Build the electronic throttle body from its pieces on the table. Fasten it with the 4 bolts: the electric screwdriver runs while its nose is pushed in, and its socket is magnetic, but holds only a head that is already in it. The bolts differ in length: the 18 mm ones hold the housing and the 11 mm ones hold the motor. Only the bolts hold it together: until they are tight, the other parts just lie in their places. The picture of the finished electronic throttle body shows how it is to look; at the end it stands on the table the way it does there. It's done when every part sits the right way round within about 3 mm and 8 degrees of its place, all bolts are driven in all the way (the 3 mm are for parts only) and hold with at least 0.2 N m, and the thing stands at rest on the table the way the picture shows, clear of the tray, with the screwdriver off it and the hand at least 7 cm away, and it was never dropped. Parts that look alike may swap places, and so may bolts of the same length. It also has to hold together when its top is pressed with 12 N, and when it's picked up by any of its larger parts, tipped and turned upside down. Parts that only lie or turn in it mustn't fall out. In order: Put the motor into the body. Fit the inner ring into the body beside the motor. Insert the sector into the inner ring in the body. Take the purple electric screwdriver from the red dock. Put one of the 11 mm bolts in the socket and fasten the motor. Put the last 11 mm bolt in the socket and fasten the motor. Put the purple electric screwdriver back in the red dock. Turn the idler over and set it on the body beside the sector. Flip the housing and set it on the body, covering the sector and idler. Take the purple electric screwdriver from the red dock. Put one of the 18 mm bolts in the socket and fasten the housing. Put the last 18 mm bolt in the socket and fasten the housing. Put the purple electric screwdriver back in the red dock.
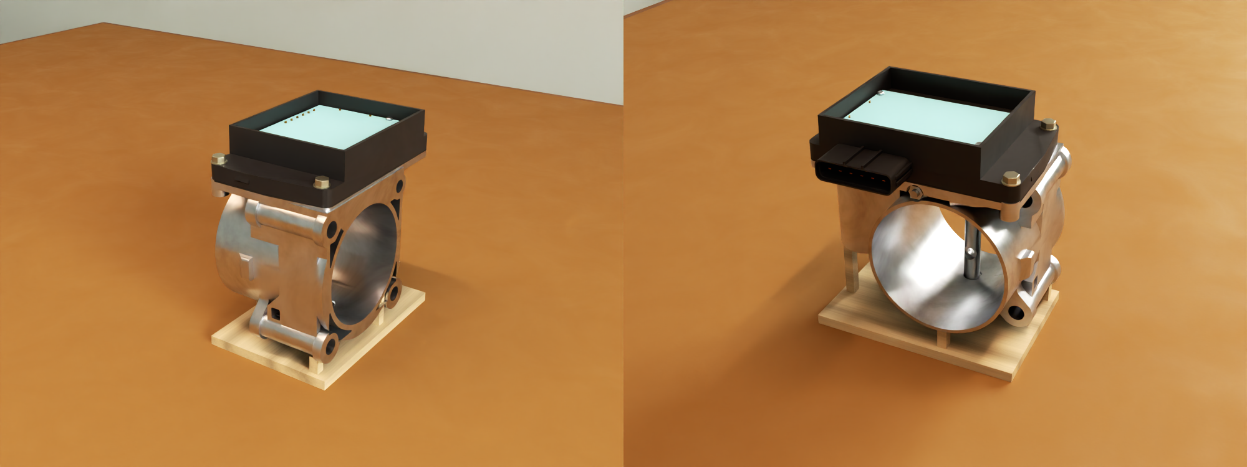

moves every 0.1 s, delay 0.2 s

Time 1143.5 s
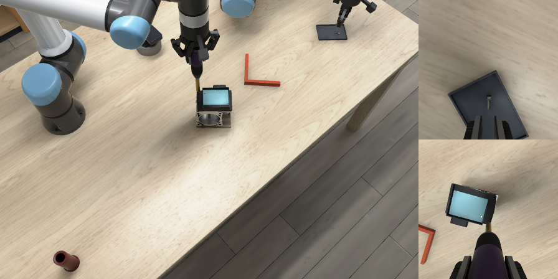C562 R490717433500600501404501470035 L624774525500600500459500409013

hold
R500505499
hold
hold
R500504500
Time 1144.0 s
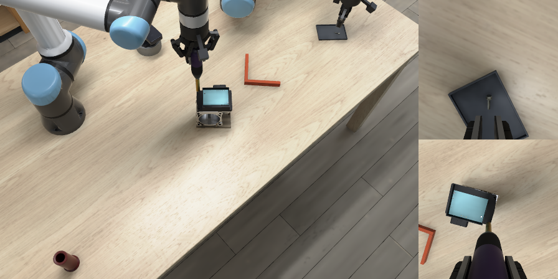C562 R490717433501600501405501470035 L624774525500600500459500409013

hold
R499504500
R499504499
R499504499
hold
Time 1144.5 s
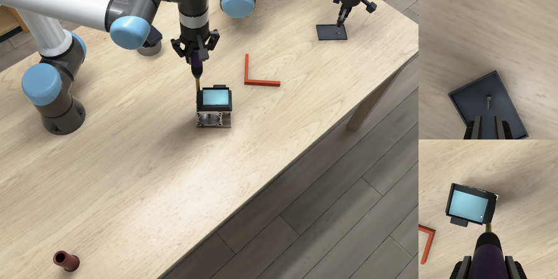C562 R490717433501600501405501470035 L624774525500600500459500409013

R499505499
hold
hold
hold
hold
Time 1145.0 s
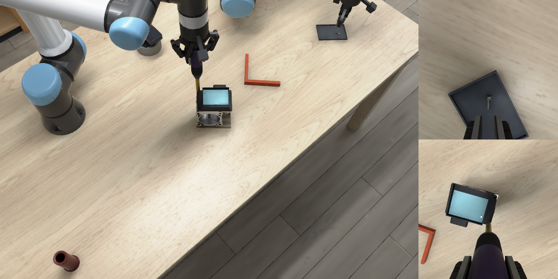C562 R490718433501600501405501470035 L624774525500600500459500409013

hold
hold
hold
R500505499
hold
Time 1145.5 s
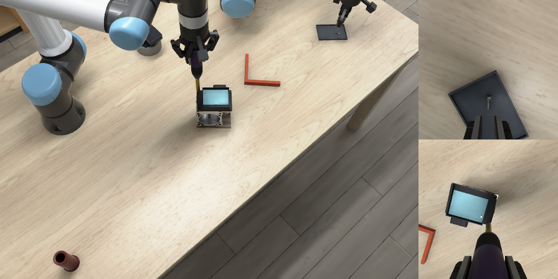C562 R490718433501600501405501470035 L624774525500600500459500409013

hold
hold
hold
hold
hold
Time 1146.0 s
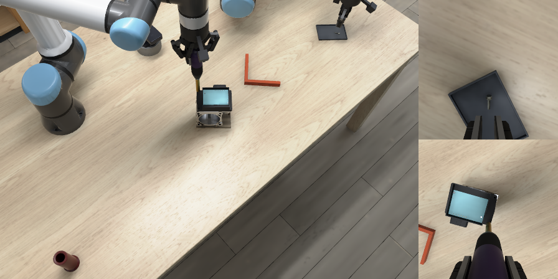C562 R490718433501600501405501470035 L624774525500600500459500409013

hold
hold
hold
R499504499
hold
